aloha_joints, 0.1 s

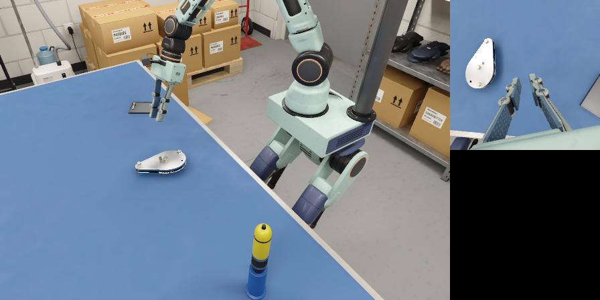R joints 54 23 10 118 37 31 -92, 433 -270 106, 41 11 -91, 26 -97 0, 21. Torso joints 280. Camera 769 656 752, -42 -64 -64, -84 54 1
[0.950, 0.407, 0.167, 2.067, 0.643, 0.545, -1.601, 0.15, 0.280]

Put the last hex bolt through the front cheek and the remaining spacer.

[0.861, 0.399, 0.088, 2.056, 0.586, 0.510, -1.409, 0.15, 0.280]
